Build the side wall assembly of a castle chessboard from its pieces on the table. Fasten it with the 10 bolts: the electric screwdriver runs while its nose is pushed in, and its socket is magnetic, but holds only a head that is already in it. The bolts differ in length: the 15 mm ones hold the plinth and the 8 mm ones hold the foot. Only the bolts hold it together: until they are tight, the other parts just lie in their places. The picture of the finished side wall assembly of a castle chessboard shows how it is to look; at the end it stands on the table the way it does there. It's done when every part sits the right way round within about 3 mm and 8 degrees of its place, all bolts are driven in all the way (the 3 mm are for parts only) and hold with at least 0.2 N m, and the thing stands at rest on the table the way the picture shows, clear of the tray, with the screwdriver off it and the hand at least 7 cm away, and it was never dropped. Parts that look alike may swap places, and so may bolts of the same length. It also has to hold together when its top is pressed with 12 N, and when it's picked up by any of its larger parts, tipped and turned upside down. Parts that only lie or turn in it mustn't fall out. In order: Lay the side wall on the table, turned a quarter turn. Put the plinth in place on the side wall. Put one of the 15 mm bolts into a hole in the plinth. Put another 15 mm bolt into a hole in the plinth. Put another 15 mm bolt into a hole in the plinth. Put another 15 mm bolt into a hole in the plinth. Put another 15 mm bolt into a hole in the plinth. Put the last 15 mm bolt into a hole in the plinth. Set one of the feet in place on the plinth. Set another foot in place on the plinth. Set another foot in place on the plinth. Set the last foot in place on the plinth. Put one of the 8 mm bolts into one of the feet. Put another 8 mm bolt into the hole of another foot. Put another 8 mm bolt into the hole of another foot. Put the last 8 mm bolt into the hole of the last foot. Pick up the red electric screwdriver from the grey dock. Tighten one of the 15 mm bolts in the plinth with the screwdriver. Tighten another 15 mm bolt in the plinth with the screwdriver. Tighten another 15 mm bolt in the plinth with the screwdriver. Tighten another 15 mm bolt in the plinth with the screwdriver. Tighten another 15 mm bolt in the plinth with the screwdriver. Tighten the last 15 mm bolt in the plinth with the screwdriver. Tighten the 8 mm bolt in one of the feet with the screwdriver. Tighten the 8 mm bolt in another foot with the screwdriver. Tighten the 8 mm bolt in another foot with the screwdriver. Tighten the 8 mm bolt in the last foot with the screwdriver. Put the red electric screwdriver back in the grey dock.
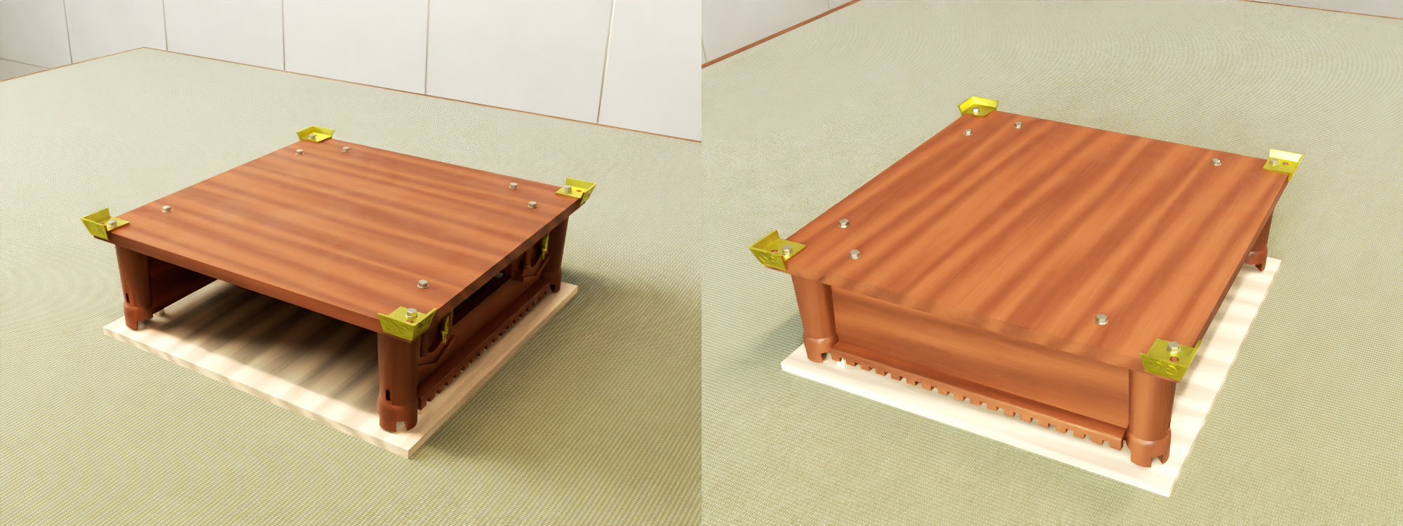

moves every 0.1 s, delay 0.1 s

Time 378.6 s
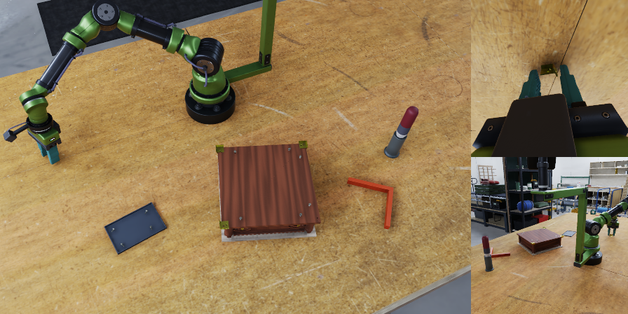C554 R356768443489599488576500435028e407684506

hold
hold
hold
hold
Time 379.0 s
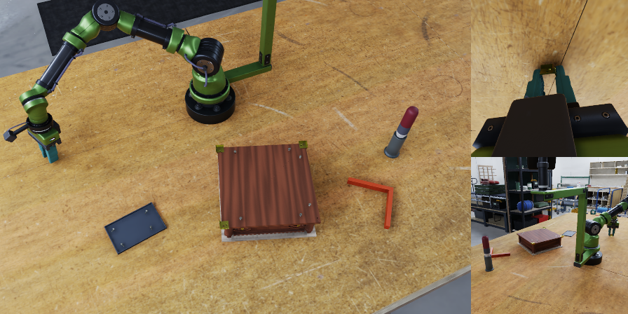C554 R356768443489599488576500435022e407684506

hold
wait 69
R500500500
R500498500
R500494500
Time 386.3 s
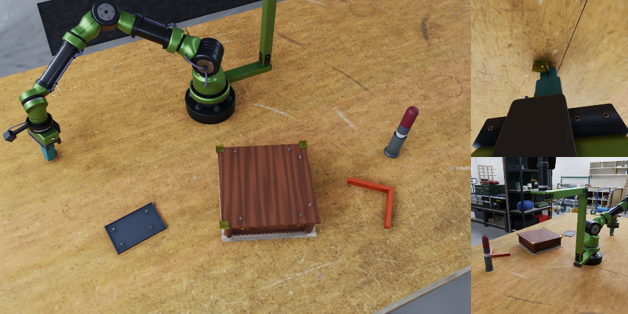C554 R356768443489599488576500435000e407684506

R500489499
R500486499500498500540
R500485500500495500500
R500486500501489500500
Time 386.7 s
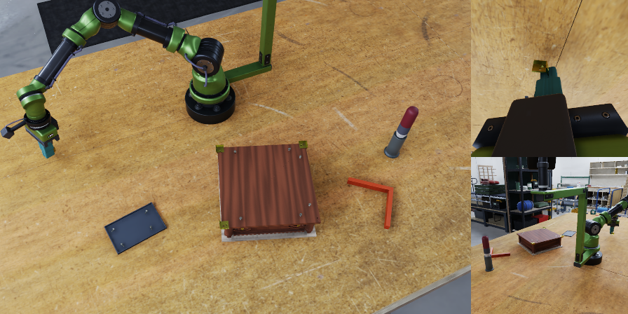C554 R356763443490599488577500437003e408682506

R501487500501481500500
R501489501501474499500
R502492503502470499500
R502494502502468499500
